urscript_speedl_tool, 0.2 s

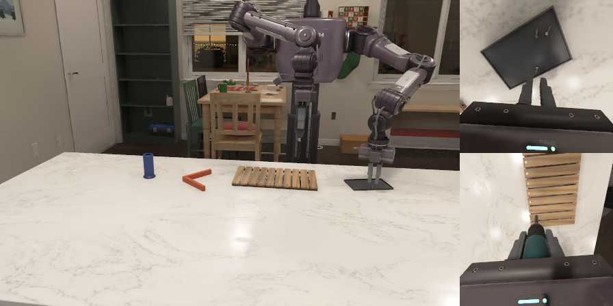R 245 276 1221, -1 100 0, 16 0 99, 33. L 510 471 1192, 1 100 0, 88 0 -48, 12. Base. Camera 1273, 0 30 95, 100 0 0

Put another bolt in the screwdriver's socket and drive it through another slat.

speedl(in_tool([0.002, 0.000, 0.000, 0.00, 0.00, 0.00]), a=5) # right
rq_move(255) # right
speedl(in_tool([0.067, -0.001, 0.031, 0.01, -0.01, 0.16]), a=5) # left
rq_move(226) # left
set_base([0.000, 0.000, 0.00])
